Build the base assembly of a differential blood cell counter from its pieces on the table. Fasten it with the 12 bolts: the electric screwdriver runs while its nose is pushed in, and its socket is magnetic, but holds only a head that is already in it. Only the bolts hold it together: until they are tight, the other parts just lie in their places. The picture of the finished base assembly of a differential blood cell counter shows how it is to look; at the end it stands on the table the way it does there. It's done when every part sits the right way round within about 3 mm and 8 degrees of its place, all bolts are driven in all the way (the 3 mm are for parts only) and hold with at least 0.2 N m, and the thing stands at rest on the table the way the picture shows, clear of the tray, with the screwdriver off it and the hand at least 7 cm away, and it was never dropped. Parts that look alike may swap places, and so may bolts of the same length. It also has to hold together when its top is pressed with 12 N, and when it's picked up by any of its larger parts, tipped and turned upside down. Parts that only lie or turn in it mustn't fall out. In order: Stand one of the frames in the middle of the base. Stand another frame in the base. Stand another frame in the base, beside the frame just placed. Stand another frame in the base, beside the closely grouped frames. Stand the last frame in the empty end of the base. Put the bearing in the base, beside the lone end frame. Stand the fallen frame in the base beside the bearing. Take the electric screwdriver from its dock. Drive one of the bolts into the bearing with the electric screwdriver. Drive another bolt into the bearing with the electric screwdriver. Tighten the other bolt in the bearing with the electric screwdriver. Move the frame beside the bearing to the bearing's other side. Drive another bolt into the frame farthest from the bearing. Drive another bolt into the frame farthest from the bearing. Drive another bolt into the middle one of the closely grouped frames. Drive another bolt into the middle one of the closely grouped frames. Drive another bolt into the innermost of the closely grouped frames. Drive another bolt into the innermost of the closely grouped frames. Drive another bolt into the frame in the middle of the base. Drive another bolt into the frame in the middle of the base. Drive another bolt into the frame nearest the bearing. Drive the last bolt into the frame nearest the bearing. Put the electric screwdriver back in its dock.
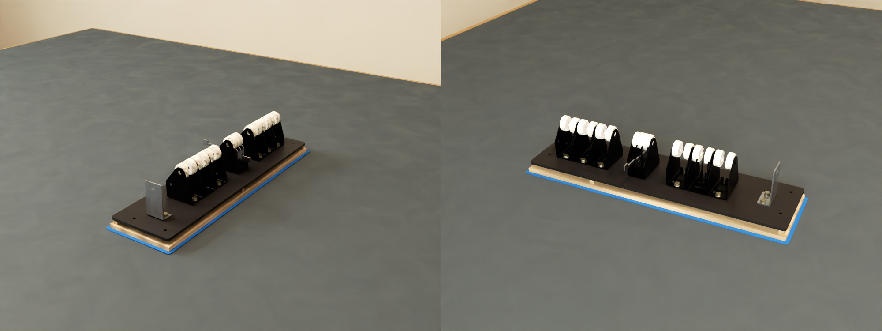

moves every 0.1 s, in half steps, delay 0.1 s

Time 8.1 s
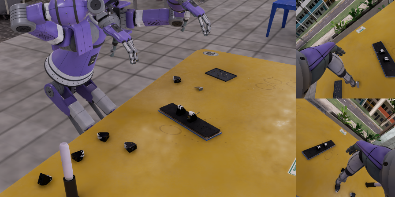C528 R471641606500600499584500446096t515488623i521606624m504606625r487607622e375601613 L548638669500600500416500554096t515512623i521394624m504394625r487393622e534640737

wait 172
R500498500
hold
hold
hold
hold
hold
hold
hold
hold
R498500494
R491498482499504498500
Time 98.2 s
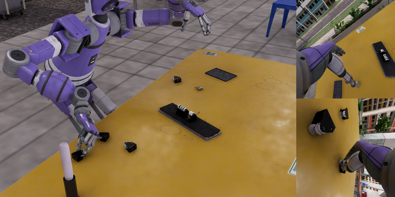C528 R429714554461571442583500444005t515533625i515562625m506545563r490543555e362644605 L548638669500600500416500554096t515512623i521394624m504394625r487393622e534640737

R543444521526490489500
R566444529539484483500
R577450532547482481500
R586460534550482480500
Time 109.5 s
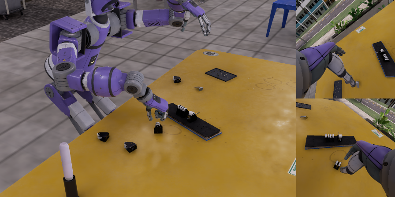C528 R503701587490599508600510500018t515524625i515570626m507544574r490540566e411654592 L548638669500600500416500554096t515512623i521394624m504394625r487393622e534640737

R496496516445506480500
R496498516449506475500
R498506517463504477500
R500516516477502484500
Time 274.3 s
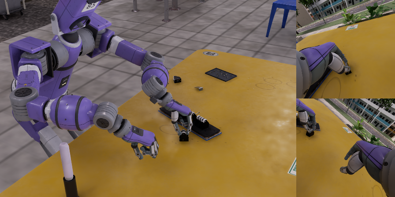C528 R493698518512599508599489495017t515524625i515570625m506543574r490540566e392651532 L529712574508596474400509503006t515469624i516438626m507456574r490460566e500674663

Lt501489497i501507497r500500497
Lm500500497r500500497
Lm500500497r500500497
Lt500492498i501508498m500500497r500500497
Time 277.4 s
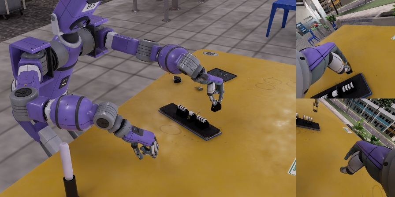C528 R493698518512599508599489495017t515524625i515570625m506543574r490540566e392651532 L565687593516598491420508440005t515467624i516438625m507455563r490457555e495651645

hold
L499500498
hold
hold
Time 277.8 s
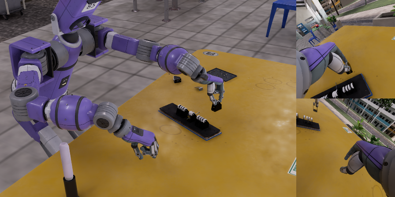C528 R493698518512599508599489495017t515524625i515570625m506543574r490540566e392651532 L565687593517598492420509440005t515467624i516438625m507455563r490457555e495651644

hold
hold
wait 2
Lt502492498
hold
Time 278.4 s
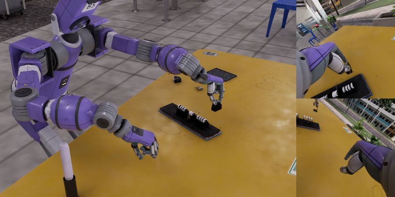C528 R494698518512599508599489495017t515524625i515570625m506543574r490540566e392651532 L565687593517598492420509440005t516467624i515438625m507455563r490457555e495651644

Lt501492498
hold
hold
hold
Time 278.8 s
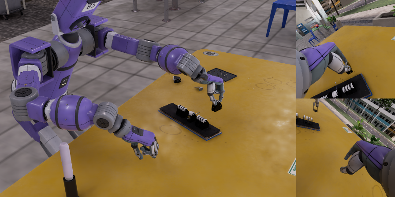C528 R494698518512599508599489495017t515524625i515570625m506543574r490540566e392651532 L565687593517598492420509440005t516467624i515438625m507455563r490457555e495651644

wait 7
Lt500492498
hold
hold
hold
hold
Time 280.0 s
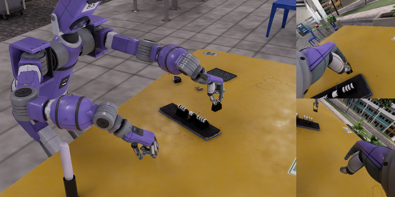C528 R494698518512599508599489495017t515524625i515570625m506543574r490540566e392651532 L565687593517598492420509440005t516467624i515438625m507455563r490457555e495651644

L497504497501500502500
L489512489503500503500
L478520479504500505500
L469528471505500505500e469494463
L467536470505500505500
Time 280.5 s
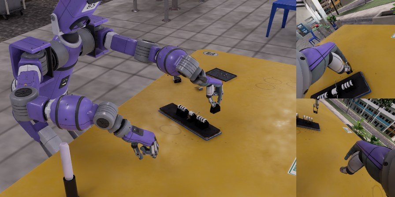C528 R494698518511599508599489494017t515524625i515570625m506543574r490540566e392651532 L562690590514599494420508441005t516467624i515438625m507455563r490457555e491650639

L473540476505500505500
L481548484
L492548494e469512471
L498546501
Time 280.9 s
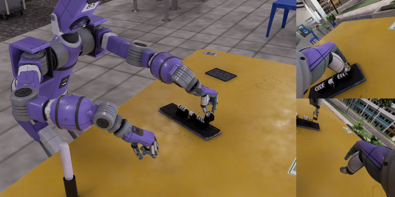C528 R493698518511599508599489495017t515524625i515570625m506543574r490540566e392651532 L556700586512599497420508441005t516467624i515438625m507455563r490457555e483651631

L498534501e479510483
L501522502
L500512500e505508505
L501512502e525514522
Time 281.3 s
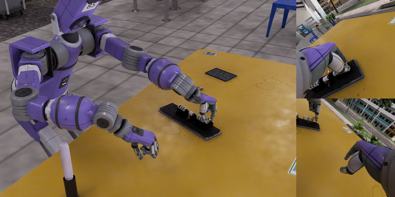C528 R493698518512599508599489495017t515524625i515570625m506543574r490540566e392651532 L556705586512599497420508441005t516467624i515438625m507455563r490457555e481654630

hold
hold
hold
hold
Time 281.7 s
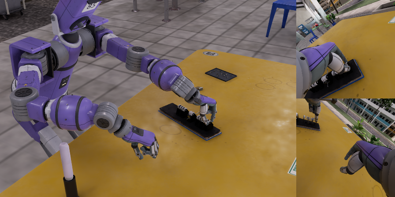C528 R493698518512599508599489495017t515524625i515570625m506543574r490540566e392651532 L556707586512599497420508441005t516467624i515438625m507455563r490457555e483655632

hold
hold
hold
hold
hold
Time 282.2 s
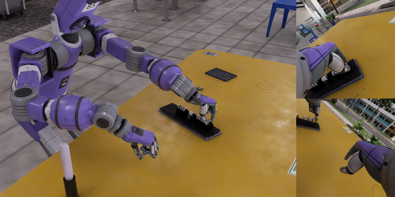C528 R494698518512599508599489495017t515524625i515570625m506543574r490540566e392651532 L556707586512599497420508441005t516467624i515438625m507455563r490457555e483655632

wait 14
L501504502
hold
L501504502
L501502502
L501504504
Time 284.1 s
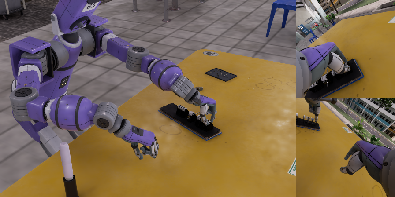C528 R494698518512599508599489495017t515524625i515570625m506543574r490540566e392651532 L556707586512599497420508441005t516467624i515438625m507455563r490457555e484655633

hold
L501502502
L500502500
L500504500
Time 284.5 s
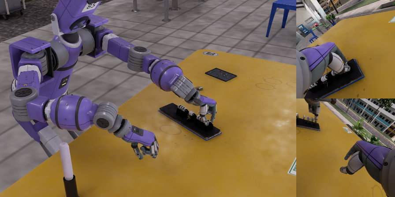C528 R493698518512599508599489495017t515524625i515570625m506543574r490540566e392651532 L556708586512599497420508441005t516467624i515438625m507455563r490457555e485656634

L500504500
L500500500
hold
hold
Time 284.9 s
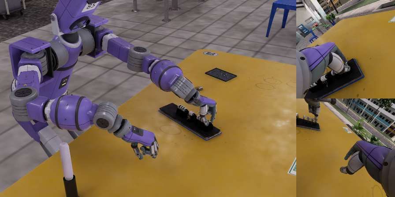C528 R493698518512599508599489495017t515524625i515570625m506543574r490540566e392651532 L556708586512599497420508441005t516467624i515438625m507455563r490457555e485656634

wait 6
Lt500495499i501505499
Lt500499500i500501500
Lt500501500i500499500
Lt500501500i500499500
Lt500502500i500498500
Lt500502500i500497500
Lt500507500i500495500m500500502r500501503
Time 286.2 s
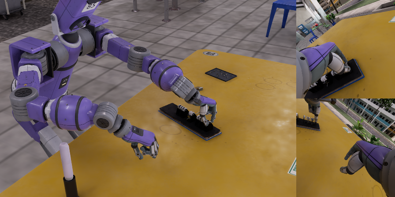C528 R494698518512599508599489495017t515524625i515570625m506543574r490540566e392651532 L557708587512599497420508441009t515470625i516435626m507455563r490457555e485656634

Lm500501506r500502506
Lm500502508r500502508
Lm499501507r500502506
Lm499500505r500501504
